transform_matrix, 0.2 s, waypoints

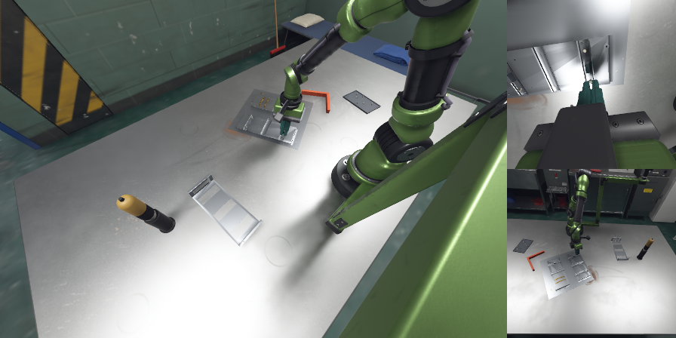R 305 53 49, -1 1 -100, -87 -49 1, 5. Camera 31 455 531, 39 -35 -85, -66 -75 0
matrix: 0.495 -0.869 -0.010 0.305 -0.869 -0.495 0.006 0.053 -0.010 0.006 -1.000 0.049; gripper: 0.005

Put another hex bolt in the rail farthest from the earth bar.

matrix: 0.443 -0.897 0.002 0.304 -0.896 -0.443 -0.014 0.064 0.013 0.005 -1.000 0.037; gripper: 0.000
